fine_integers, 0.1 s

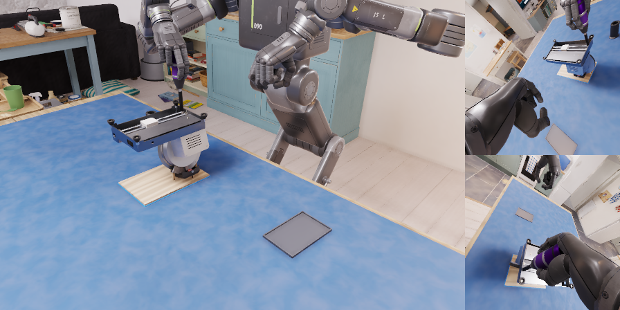R 424 -23 303, -3 3 -100, 33 94 2, 28, tips 9 28 124, 24 69 125, 7 71 125, -10 43 56, -22 41 51. L 399 297 323, 0 0 -100, -82 57 0, 3, tips 18 -33 106, 18 -60 108, 7 -43 74, -10 -40 66, -22 -39 59. Base. Camera 1058 834 621, -62 -62 -49, -71 70 0
42419,-2274,30298,-5219,-30660,-374,2751,866,2783,12350,2422,6931,12532,731,7136,12468,-1019,4312,5588,-2170,4134,5114,39950,29694,32251,-14504,27857,25,345,1751,-3337,10631,1816,-6049,10794,661,-4315,7372,-1000,-4026,6617,-2164,-3934,5948,0,0,0

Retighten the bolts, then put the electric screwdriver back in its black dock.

42578,-2399,29624,-5373,-30667,-287,1285,1787,6048,11082,2202,5657,12133,609,5260,11776,-1015,4303,5543,-2127,4132,5213,39996,29680,32240,-14507,27872,38,339,1735,-3329,10670,1830,-5998,10784,579,-4350,7360,-1008,-3990,6537,-2148,-3951,5987,0,-17,-2
